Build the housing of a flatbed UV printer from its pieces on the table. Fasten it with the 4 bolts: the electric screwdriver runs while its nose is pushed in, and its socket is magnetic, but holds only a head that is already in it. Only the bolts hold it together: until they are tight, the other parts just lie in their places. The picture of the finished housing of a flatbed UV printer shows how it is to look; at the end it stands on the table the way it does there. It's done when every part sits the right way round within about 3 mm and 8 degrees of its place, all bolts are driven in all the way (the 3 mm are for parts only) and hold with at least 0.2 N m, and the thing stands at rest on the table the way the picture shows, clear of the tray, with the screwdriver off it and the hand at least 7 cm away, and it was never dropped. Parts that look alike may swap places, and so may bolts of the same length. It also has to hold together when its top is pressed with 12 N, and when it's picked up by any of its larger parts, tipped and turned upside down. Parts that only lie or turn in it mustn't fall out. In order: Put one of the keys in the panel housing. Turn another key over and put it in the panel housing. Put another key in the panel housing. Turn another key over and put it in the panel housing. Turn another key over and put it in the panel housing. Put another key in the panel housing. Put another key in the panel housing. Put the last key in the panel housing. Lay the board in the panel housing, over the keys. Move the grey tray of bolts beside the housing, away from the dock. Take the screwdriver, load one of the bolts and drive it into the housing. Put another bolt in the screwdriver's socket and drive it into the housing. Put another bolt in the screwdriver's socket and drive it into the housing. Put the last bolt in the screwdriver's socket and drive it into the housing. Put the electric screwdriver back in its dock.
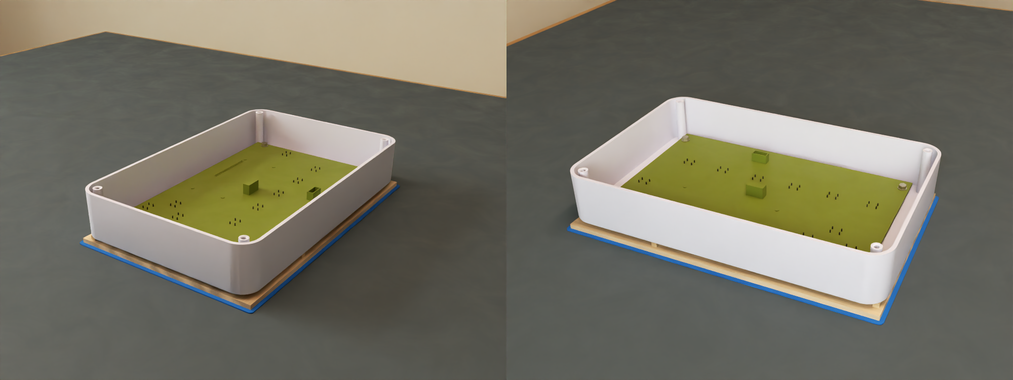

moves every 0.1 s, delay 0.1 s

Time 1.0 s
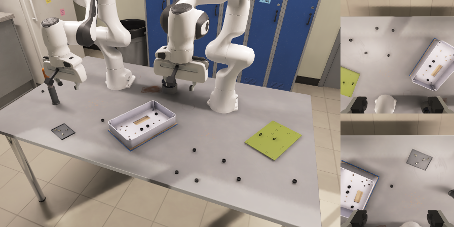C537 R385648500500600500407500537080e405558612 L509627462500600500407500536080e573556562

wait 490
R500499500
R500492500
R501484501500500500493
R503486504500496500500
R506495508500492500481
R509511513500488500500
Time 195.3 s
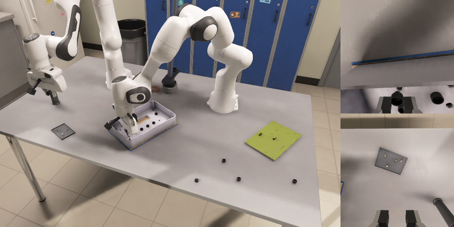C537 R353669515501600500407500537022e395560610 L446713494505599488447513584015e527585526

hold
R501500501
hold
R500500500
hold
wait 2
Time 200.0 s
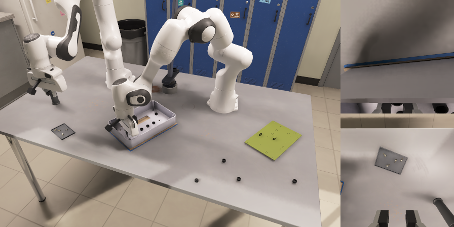C537 R353669516501600500407500537022e395560610 L446716494505599487447514584015e525587526

L501502500507500503500
L501502500507500503500
L501503500506500502500
L501503500505500501500
L501503500503500501500
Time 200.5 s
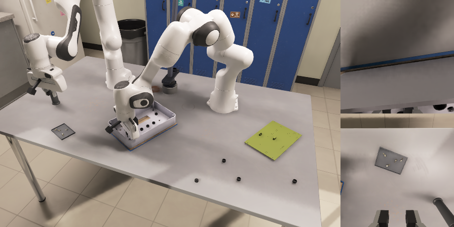C537 R353669516501600500407500537022e395560610 L446716494500600498447502585015e528588522

hold
hold
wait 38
L501502500500500500514
L501502500500500500506
hold
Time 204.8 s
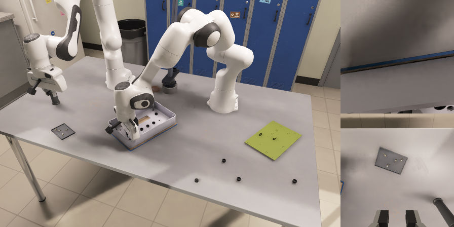C537 R353669516501600500407500537022e395560610 L446717494499600500447500585016e529588520

L500501500
L499493500
L500481500
L504470495500499500500
L511464489500497499500
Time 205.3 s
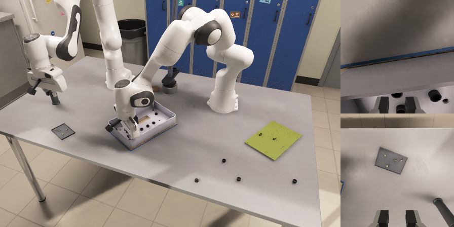C537 R353669515501600500407500537022e395560610 L447712494499600500447500585021e530586521

L522466481500494499505
L532471474500491500500
L538479468501490500500
L540485465501490500500
L541489464501490499500
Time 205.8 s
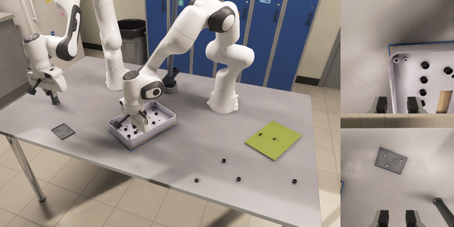C537 R353669516501600500407500537022e395560610 L461697482499600500436500577026e542575525

L542491463500490499500
L543493464500491500500
L544496464500491500500
L543499464500491499500
L541501464500491499500
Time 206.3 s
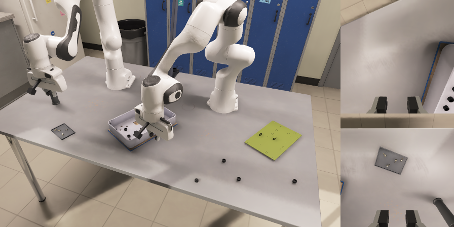C537 R353669516501600500407500537022e395560610 L484694463499600500424500565026e552571525

L542503463500491500504
L543505465500491500500
L543506466500491500500
L543506466500490500500
L543508465499490500500
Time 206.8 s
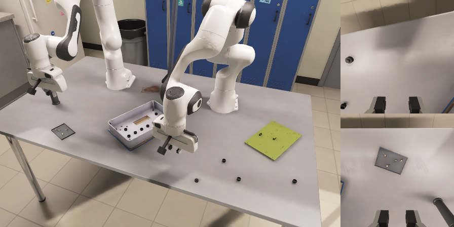C537 R353669516501600500407500537022e395560610 L506696444499600500414499552030e558572520

L541512466499491499500
L537518469500491499500
L533524473500492500500e510517477
L524527481500495500503
L513524490
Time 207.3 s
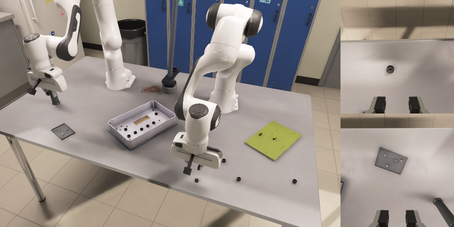C537 R353669516500600500407500537022e395560610 L526705428500600501407500537030e563578511

L502516497499500500500
R500500500 L500508499499500500495
hold
hold
hold
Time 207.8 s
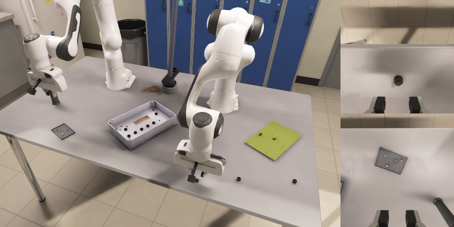C537 R353669515501600500407500537022e395560610 L528711426500600500407500537028e564583506

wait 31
L500500500500500500492
L500506500
L500515499
L499520500
L499517500
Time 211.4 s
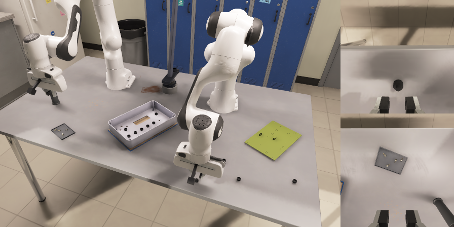C537 R353669516501600500407500537022e395560610 L527715426500600500407500537020e563584504

L500511500
L501506500
L500503500
hold
hold
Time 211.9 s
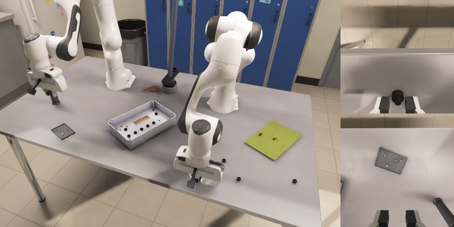C537 R353669516501600500407500537022e395560610 L527719426500600500407500537020e562588502

L500500500500499500480
hold
L500500500500500500500
hold
hold
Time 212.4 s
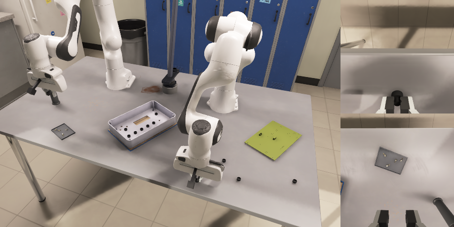C537 R353669516501600500407500537022e395560610 L527719426500600500407500536007e562588502

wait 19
R500495500 L500495500
R501484500 L500484500
R504475501500500498500 L497472504502500502500
R514474502502500492500 L492466514508500505500
R524478504504500485504 L487465524513500508500
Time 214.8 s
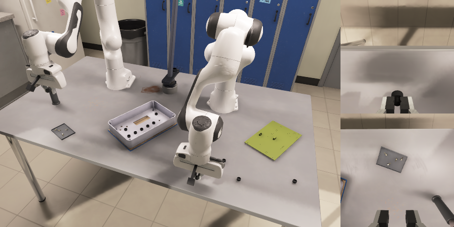C537 R354664516502600500407501537022e399559612 L527713427499600501407499536007e563584505

R531484504504500482500 L483467530515500511500
R535489503503500481500 L480469534516500513500
R538493503502500480500 L479472537516500514500
R539495503500500480500 L478472538515500514500
R541495504499501480500 L479473540514500515500
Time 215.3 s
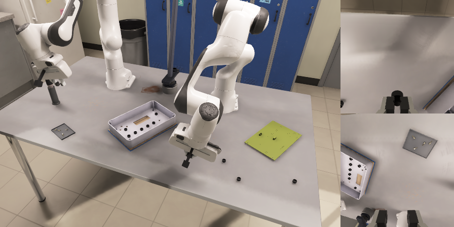C537 R370656517531595505411527537026e403558613 L518696442480595524410472533007e570574514

R543495504498501480500 L478472540512499516500
R543496504497501480500 L476473540511499517500
R544497504496502480500 L474473540511499518500
R544497504494502481500e515499503 L475475541510498518500
R544498504493502481500 L476476541508498518500
